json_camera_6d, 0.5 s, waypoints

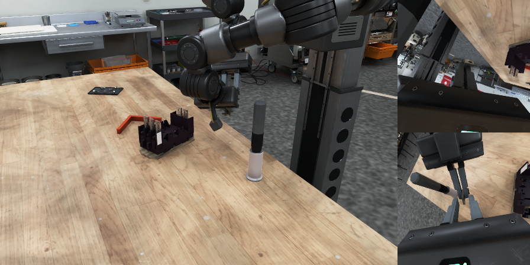R 91 -111 970, -9 98 -19, -91 0 41, 24. L 87 -71 957, 41 21 89, -91 0 42, 4. Base. Camera 540, -1 -90 -44
{"right": {"position": [0.091, -0.111, 0.970], "rotation": [-0.404, -0.214, -0.889, -0.910, 0.000, 0.414], "gripper": 0.024}, "left": {"position": [0.087, -0.071, 0.957], "rotation": [-0.087, 0.977, -0.194, -0.909, 0.002, 0.416], "gripper": 0.004}, "base": [0.000, 0.000, 0.000]}

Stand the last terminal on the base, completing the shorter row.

{"right": {"position": [0.091, -0.098, 0.967], "rotation": [-0.404, -0.215, -0.889, -0.910, 0.001, 0.414], "gripper": 0.024}, "left": {"position": [0.087, -0.071, 0.957], "rotation": [-0.089, 0.977, -0.193, -0.909, -0.001, 0.417], "gripper": 0.000}, "base": [0.000, 0.000, 0.000]}
